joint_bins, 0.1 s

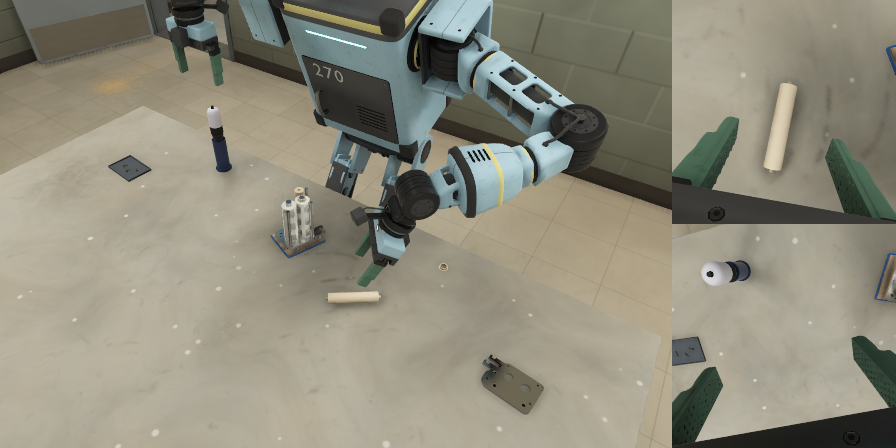R joints 2 138 34 127 -49 69 -128, 358 -243 361, 0 0 -100, 0 100 0, 110. L joints 90 72 -87 116 -100 52 -9, 460 292 121, 27 -35 -90, -79 -61 0, 75. Torso joints 450. Base. Camera 1040 637 853, -60 -43 -67, -58 81 0

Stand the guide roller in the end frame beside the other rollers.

128 128 128 128 128 128 128 255 125 130 128 128 129 121 125 162 128 128 128 128
